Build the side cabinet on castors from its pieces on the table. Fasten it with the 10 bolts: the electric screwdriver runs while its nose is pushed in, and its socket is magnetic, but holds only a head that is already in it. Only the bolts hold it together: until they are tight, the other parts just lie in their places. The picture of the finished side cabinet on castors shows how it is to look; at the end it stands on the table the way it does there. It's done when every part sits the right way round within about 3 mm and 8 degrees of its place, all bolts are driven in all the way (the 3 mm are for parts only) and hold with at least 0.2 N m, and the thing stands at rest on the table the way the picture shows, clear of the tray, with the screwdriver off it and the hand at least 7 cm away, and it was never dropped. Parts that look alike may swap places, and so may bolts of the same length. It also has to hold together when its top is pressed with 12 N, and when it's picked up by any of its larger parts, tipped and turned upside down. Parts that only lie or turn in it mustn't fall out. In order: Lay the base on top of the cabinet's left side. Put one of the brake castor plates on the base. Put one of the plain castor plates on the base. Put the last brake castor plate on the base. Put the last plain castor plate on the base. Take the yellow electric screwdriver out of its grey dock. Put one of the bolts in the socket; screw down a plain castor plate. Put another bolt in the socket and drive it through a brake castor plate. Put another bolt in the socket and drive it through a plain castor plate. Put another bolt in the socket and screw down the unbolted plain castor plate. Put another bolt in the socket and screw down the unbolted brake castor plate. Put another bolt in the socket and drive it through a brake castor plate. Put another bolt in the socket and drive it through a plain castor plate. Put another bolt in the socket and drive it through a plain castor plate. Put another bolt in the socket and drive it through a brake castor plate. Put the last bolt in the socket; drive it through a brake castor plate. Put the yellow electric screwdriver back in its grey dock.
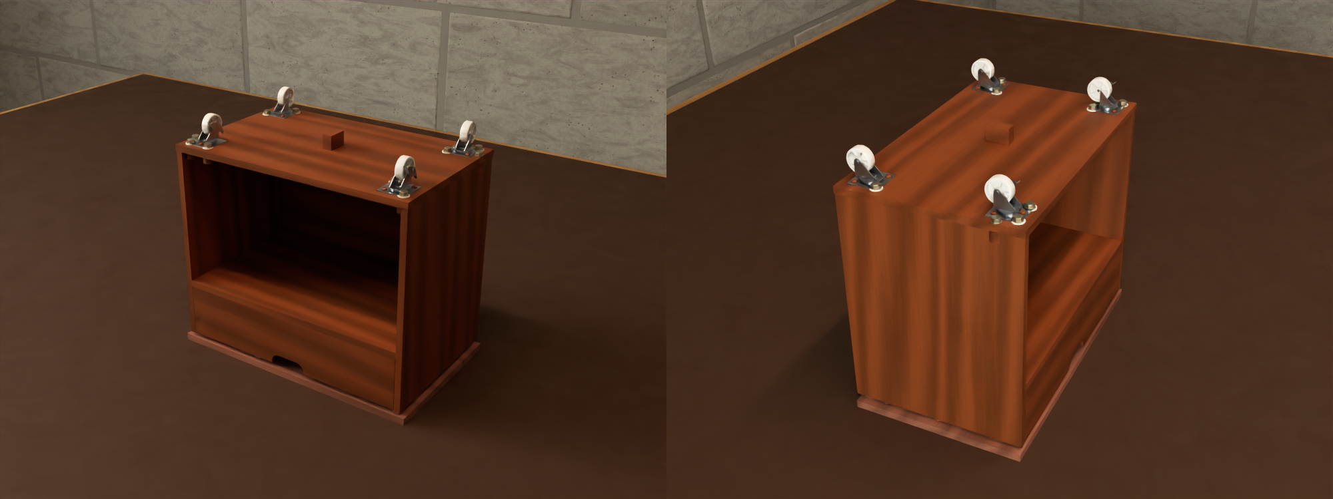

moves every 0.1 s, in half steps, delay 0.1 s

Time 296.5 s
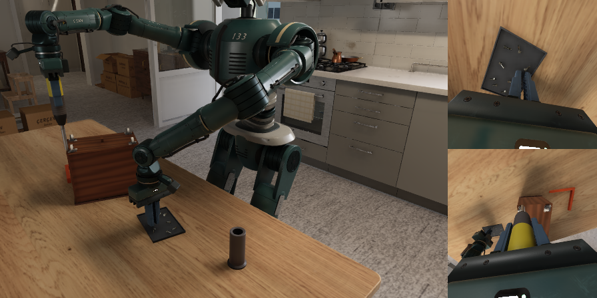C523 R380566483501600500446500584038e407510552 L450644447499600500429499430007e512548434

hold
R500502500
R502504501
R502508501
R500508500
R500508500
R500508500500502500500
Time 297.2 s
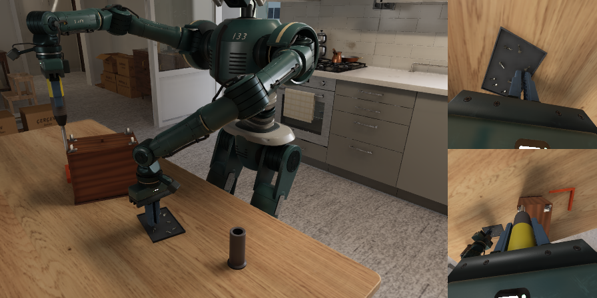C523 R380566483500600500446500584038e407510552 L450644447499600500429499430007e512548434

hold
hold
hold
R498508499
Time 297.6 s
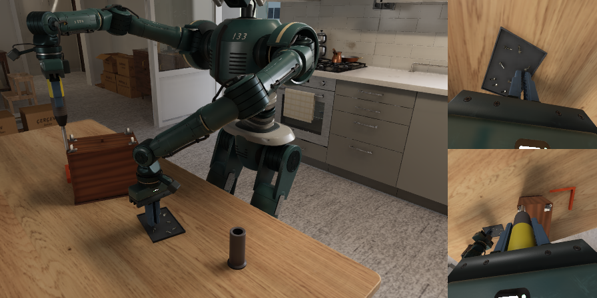C523 R380567483500600500447500585038e407510553 L450644447499600500429499430007e512548434

hold
hold
R498508499500502500500
hold
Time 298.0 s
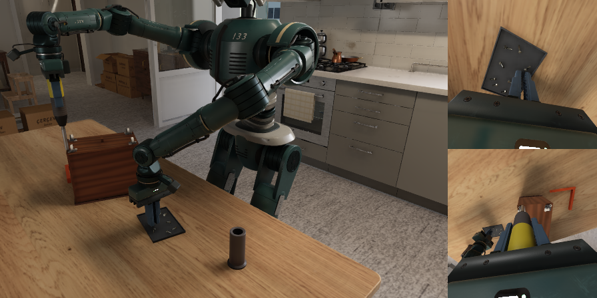C523 R380567483500600500447500585038e407510552 L450644447499600500429499430007e512548434

hold
hold
hold
hold
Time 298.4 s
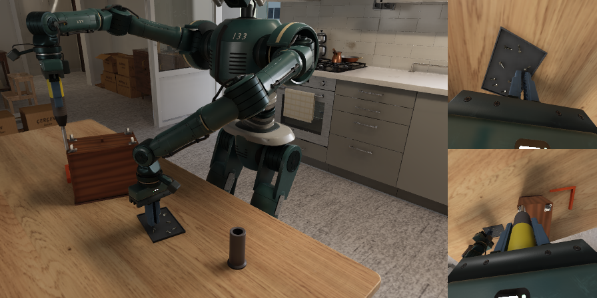C523 R380567483501600500448500585038e407510552 L450644447499600500429499430007e512548434

hold
hold
R498508499500502500500
hold
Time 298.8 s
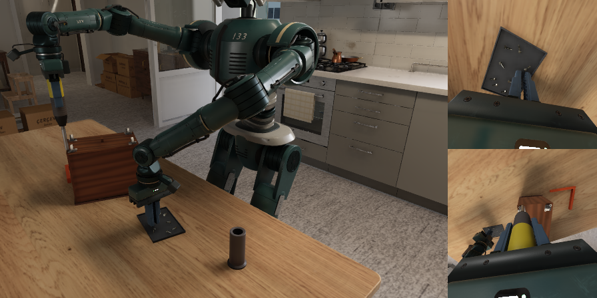C523 R380567483501600500448500585038e407510552 L450644447499600500429499430007e512548434

hold
hold
hold
hold
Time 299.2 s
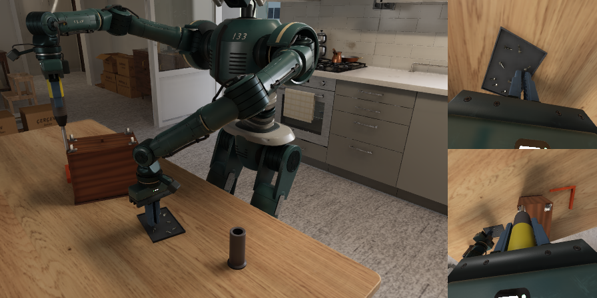C523 R380567483501600500448500586038e407510552 L450644447499600500429499430007e512548434

R500510500500502500500
hold
R498508499
hold
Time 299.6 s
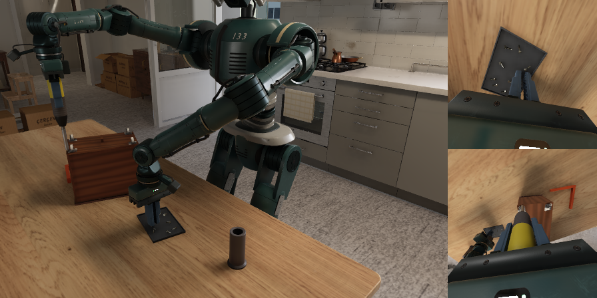C523 R380567483501600500449500586038e407510552 L450644447499600500429499430007e512548434

hold
hold
hold
R500508500500502500500
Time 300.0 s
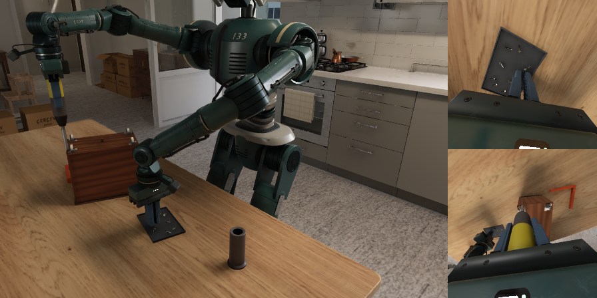C523 R380567483501600500449500586038e407510552 L450644447499600500429499430007e512548434

hold
hold
hold
R498510499
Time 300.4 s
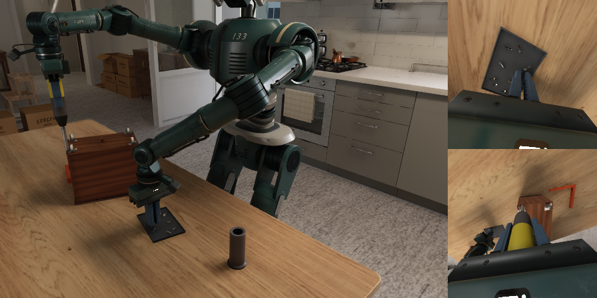C523 R380567483501600501450500587038e407510552 L450644447499600500429499430007e512548434

hold
R498508499
R498508499500502500500
hold
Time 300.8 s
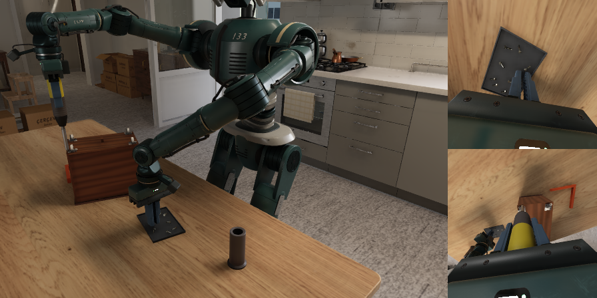C523 R380567483501600500450500587038e407510552 L450644447499600500429499430007e512548434

hold
hold
hold
hold
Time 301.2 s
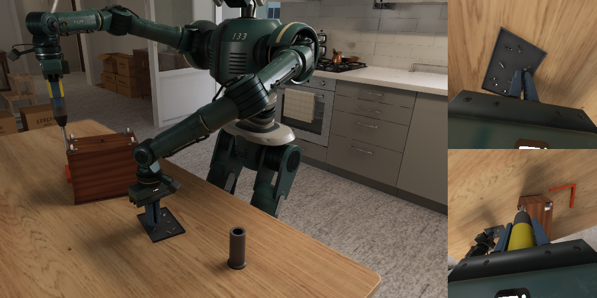C523 R380567483501600500451500587038e407510552 L450644447499600500429499430007e512548434

hold
R499510502499502502500
hold
R497508501
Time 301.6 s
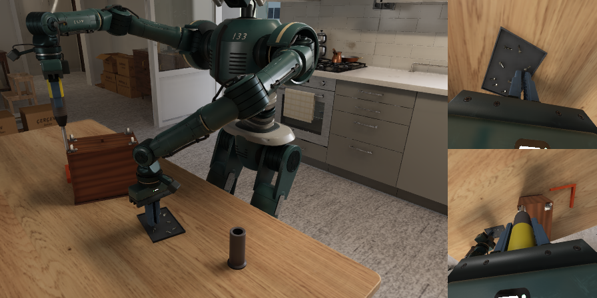C523 R380567483500600500451500587038e407510552 L450644447499600500429499430007e512548434

hold
hold
R498508499
hold
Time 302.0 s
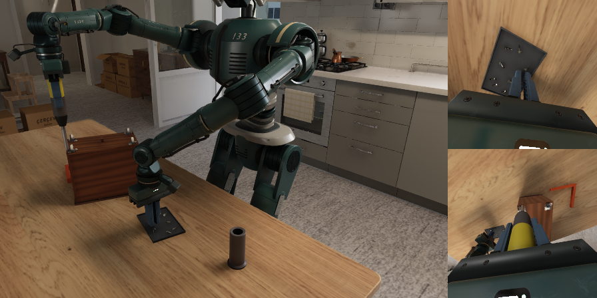C523 R380567483500600500452500587038e407510553 L450644447499600500429499430007e512548434

hold
hold
hold
hold
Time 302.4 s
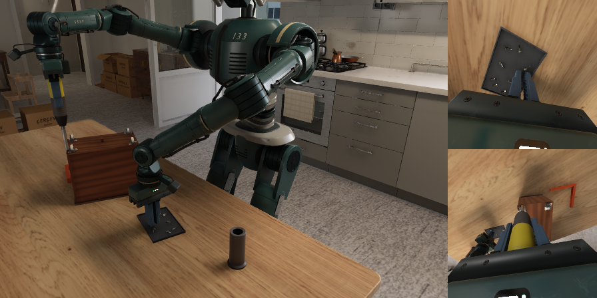C523 R380567483500600500452500587038e407510553 L450644447499600500429499430007e512548434

R497504501500496500500
R496500501500492500500
R496496501500490500500
R497496501500492500500
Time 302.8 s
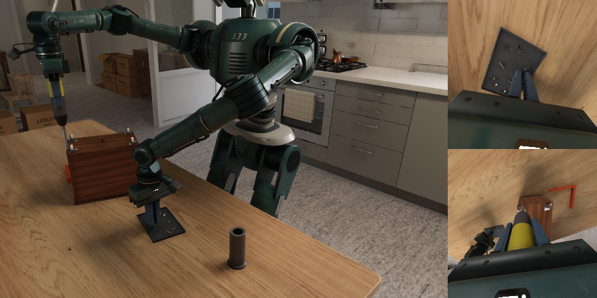C523 R380566483501600500449501586038e407510553 L450644447499600500429499430007e512548434

hold
R500498500
hold
hold
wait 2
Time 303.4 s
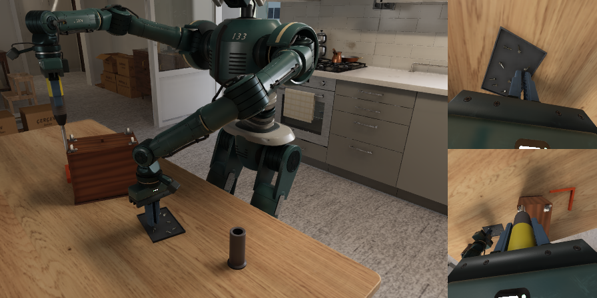C523 R380566483501600500446501584038e407510553 L450644447499600500429499430007e512548434

hold
hold
hold
hold
R500500500
R500502500
R500504500
R500498500
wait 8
R501498498
hold
R500498500
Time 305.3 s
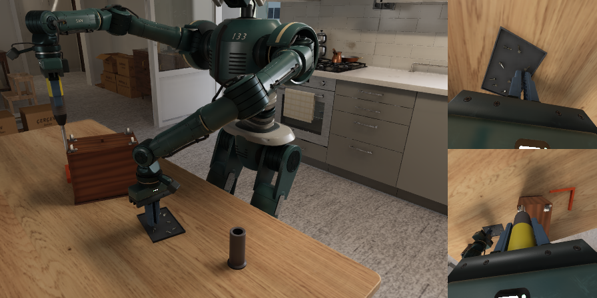C523 R380566483501600500446500584038e407510553 L450644447499600500429499430007e512548434

R498500499
hold
R499500497
R501500498
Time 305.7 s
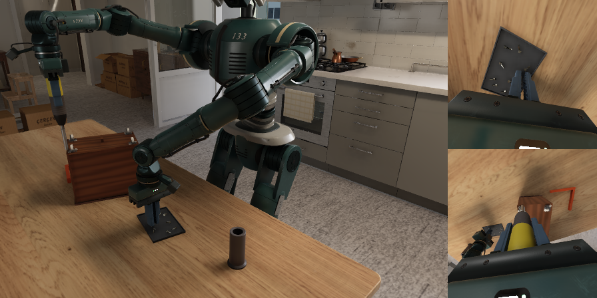C523 R380566483501600500446501584038e407510552 L450644447499600500429499430007e512548434

hold
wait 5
R501502498
R501504498
R499506497
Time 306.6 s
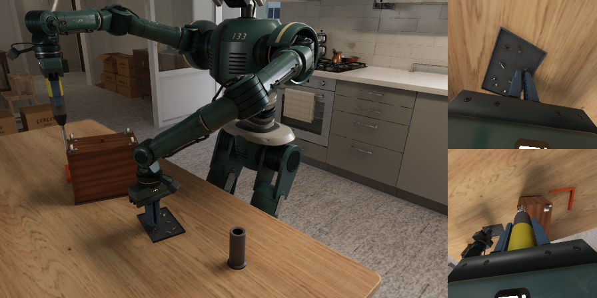C523 R380566483501600500446500584038e407510552 L450644447499600500429499430007e512548434

R499508497
hold
hold
R498508499499502502500
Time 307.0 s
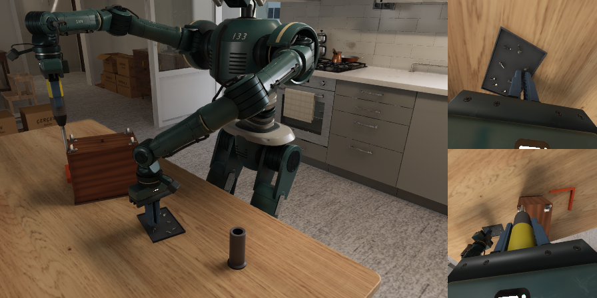C523 R380567483501600501446500584038e407511552 L450644447499600500429499430007e512548434

hold
R498506499
hold
hold
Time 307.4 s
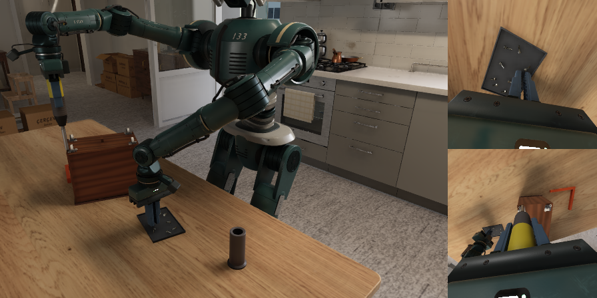C523 R380567482501600501447500585038e407511552 L450644447499600500429499430007e512548434

R496508499
hold
R496508499497502501500
hold
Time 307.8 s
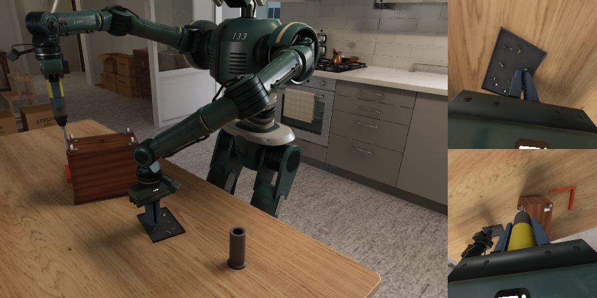C523 R380567482501600501447500585038e407511552 L450644447499600500429499430007e512548434

hold
R498506499499500502500
R498506499
R498508499
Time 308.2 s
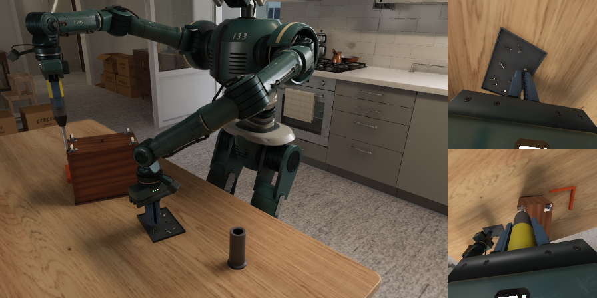C523 R380567483501600501448500585038e407511552 L450644447499600500429499430007e512548434

hold
R496508499500502500500
hold
hold
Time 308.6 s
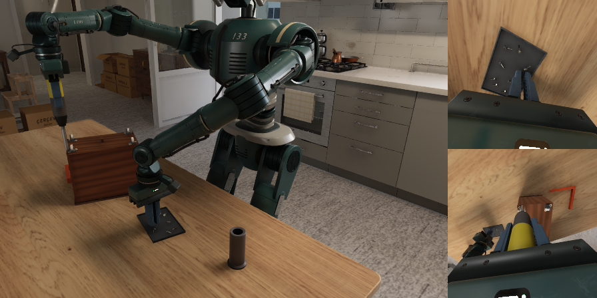C523 R380567483501600501448500585038e407511552 L450644447499600500429499430007e512548434

hold
R498508499
hold
R498508499497502501500
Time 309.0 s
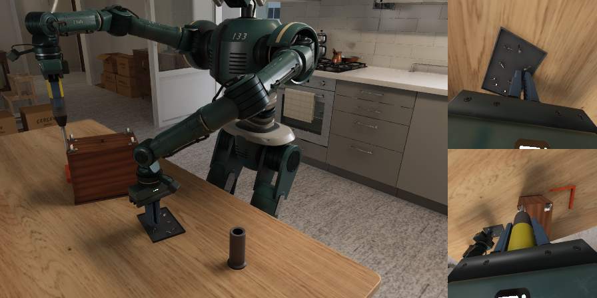C523 R380567482501600501448500586038e407511551 L450644447499600500429499430007e512548434

hold
hold
hold
hold
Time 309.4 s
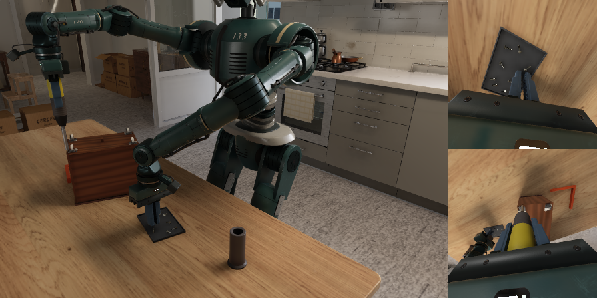C523 R380567483501600500449500586038e407511552 L450644447499600499429499430007e512548434

hold
hold
hold
R497504497499498502500
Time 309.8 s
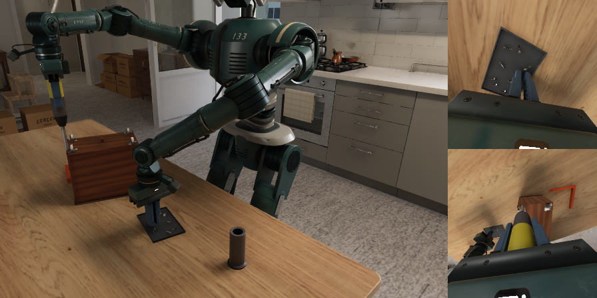C523 R380567483501600501449500586038e407511552 L450644447499600500429499430007e512548434

R497500497499496502500
R497496497497496501500
R496496499497496501500
hold
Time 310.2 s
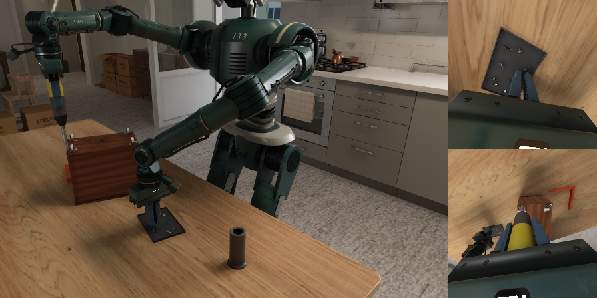C523 R380566482501600501447500585038e408510551 L450644447499600500429499430007e512548434

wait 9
R499502497
R499504497
R500498500500500500500
R498498499
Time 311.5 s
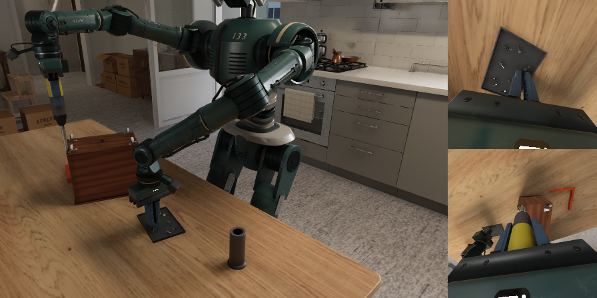C523 R380566482501600501446500584038e407510551 L450644447499600500429499430007e512548434

hold
hold
hold
hold
hold
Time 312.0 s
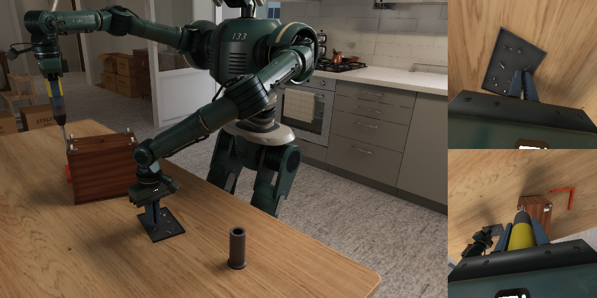C523 R380566482501600501446500584038e408511551 L450644447499600500429499430007e512548434

hold
R500498500497500501500
R498498499
R496498499
R499498497
R501498496
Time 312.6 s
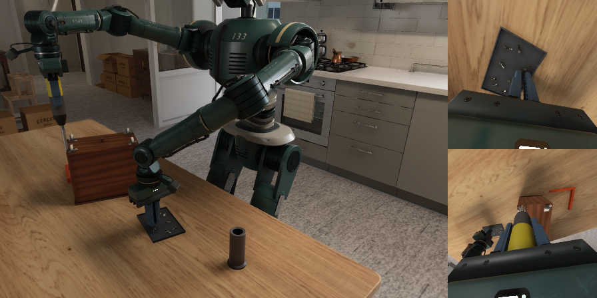C523 R380566482502600501446500584038e407511551 L450644447499600500429499430007e512548434

R503498499
R501498503
R499498502
R498500499
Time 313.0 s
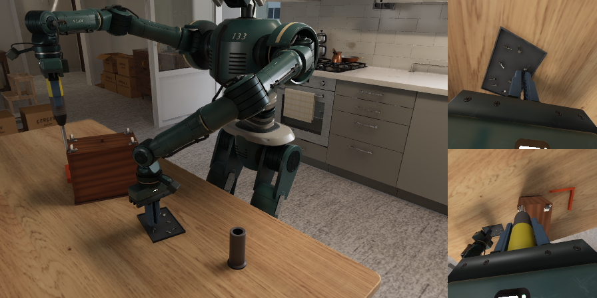C523 R380566483501600501446500584038e407510552 L450644447499600500429499430007e512548434

hold
hold
hold
hold
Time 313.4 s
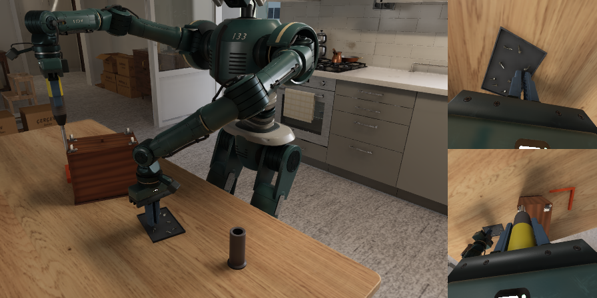C523 R380566483501600501446500584038e407510552 L450644447499600500429499430007e512548434

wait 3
R500504500
R500506500
R500508500
hold
R498508499
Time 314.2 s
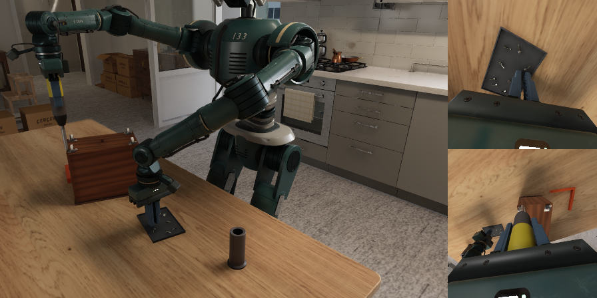C523 R380566483501600500446500584038e407511552 L450644447499600500429499430007e512548434

hold
hold
R498508499499502502500
hold
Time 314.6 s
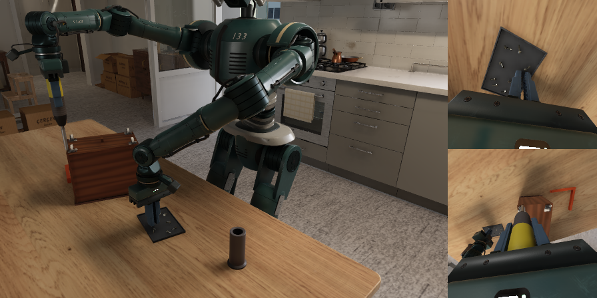C523 R380567483501600500446500584038e407511552 L450644447499600500429499430007e512548434

hold
hold
R498506499
R501506498
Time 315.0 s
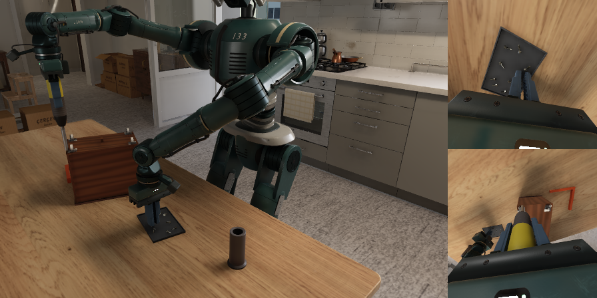C523 R380567483501600501447500585038e407511552 L450644447499600500429499430007e512548434

hold
R499508497
R498508499499502502500
R498510499
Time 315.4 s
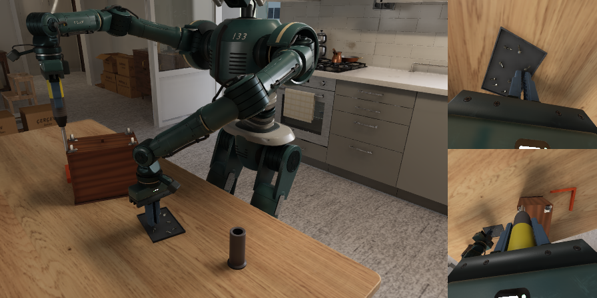C523 R380567483500600500447500585037e407511553 L450644447499600500429499430007e512548434

R498502499500500500500
hold
hold
hold
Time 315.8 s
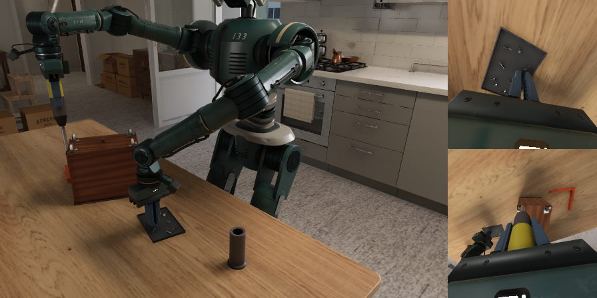C523 R380567483500600500447500585037e407511552 L450644447499600500429499430007e512548434

hold
R500502500
R498504499
R498506499
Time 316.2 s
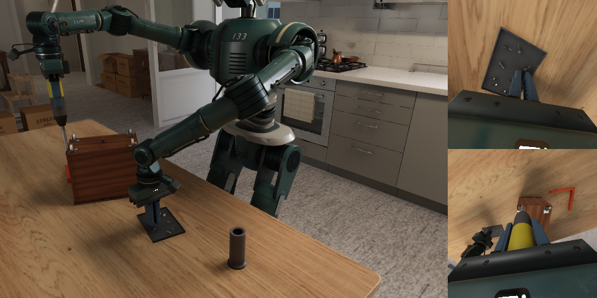C523 R380567483500600500447500585037e407511552 L450644447499600500429499430007e512548434

R498508499
R498508499500500500500
hold
hold
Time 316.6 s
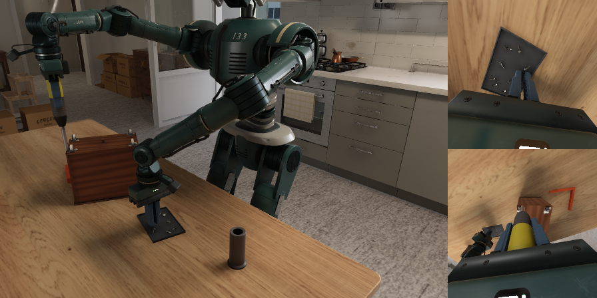C523 R380567483501600501447500585037e407511552 L450644447499600500429499430007e512548434

R498506499499502502500
R498508499
hold
hold
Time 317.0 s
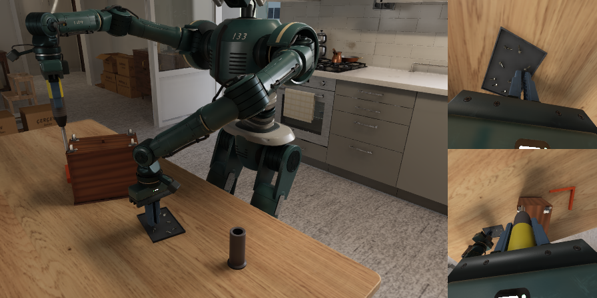C523 R380567483501600501448500585037e407511552 L450644447499600500429499430007e512548434

hold
R498508499
hold
hold
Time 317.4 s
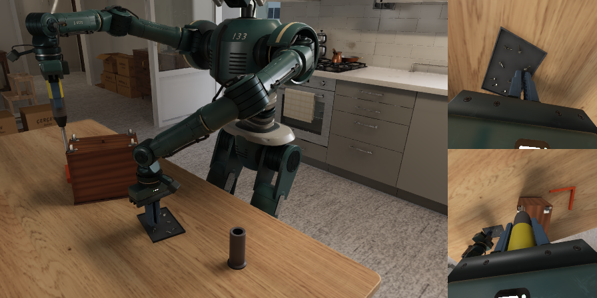C523 R380567483501600501448500585037e407511552 L450644447499600500429499430007e512548434

R498508499500502500500
hold
hold
R500508500499500502500
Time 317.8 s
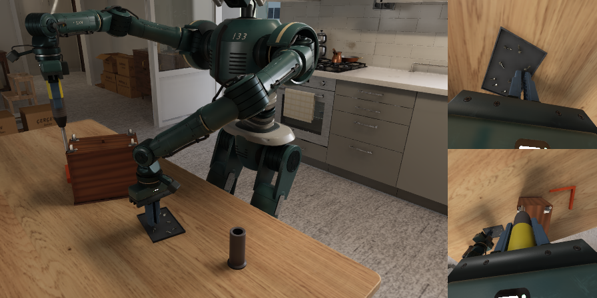C523 R380568483501600501448500586037e407511552 L450644447499600500429499430007e512548434

hold
R498508499
hold
R498508499500502500500
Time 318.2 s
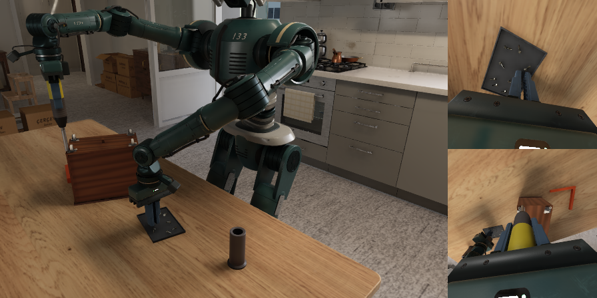C523 R380568483501600500448500586037e407511552 L450644447499600500429499430007e512548434

hold
hold
hold
R498508499
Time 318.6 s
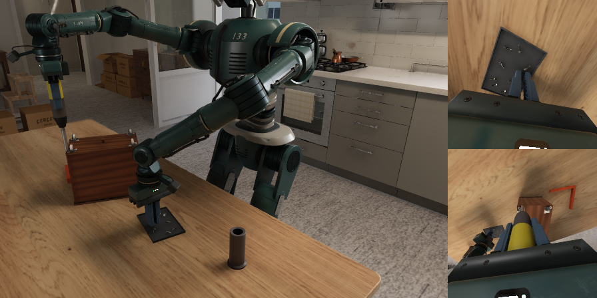C523 R380568483501600500449500586037e407511552 L450644447499600500429499430007e512548434

hold
R499508497499502502500
R498498499500500500500
R498498499500498500500
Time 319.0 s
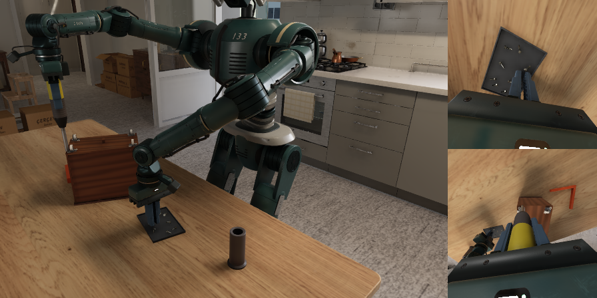C523 R380568483501600501449500586037e407511552 L450644447499600500429499430007e512548434

hold
hold
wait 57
R500500500 L494504504
R500498500 L485508512
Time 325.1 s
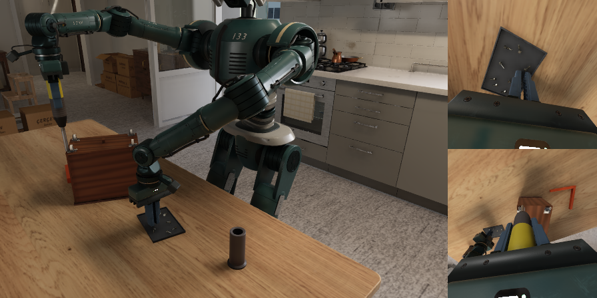C523 R380567483501600501449500586037e407511552 L450644447499600500429499430007e512548434

R498498499500496500500 L487512513
R498498499500492500500 L494512506
R501496498 L500512500
R501492498 L501510498
